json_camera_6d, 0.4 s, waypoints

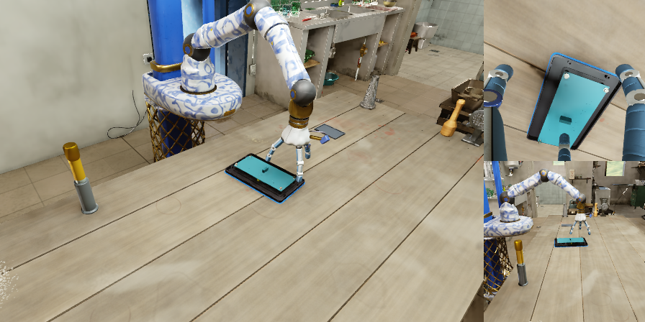R 168 8 1053, -4 82 57, -77 34 -54, 142, tips 0 -82 147, 71 41 147, -71 41 147. Base. Camera 679, 4 -82 -57
{"arm": {"position": [0.168, 0.008, 1.053], "rotation": [0.634, 0.463, -0.620, -0.773, 0.338, -0.538], "gripper": 0.142, "thumb": [0.000, -0.082, 0.147], "index": [0.071, 0.041, 0.147], "middle": [-0.071, 0.041, 0.147]}, "base": [0.000, 0.000, 0.000]}

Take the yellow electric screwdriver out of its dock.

{"arm": {"position": [0.136, -0.009, 1.032], "rotation": [0.633, 0.463, -0.620, -0.773, 0.338, -0.537], "gripper": 0.116, "thumb": [0.000, -0.066, 0.147], "index": [0.056, 0.032, 0.147], "middle": [-0.055, 0.032, 0.147]}, "base": [0.000, 0.000, 0.000]}
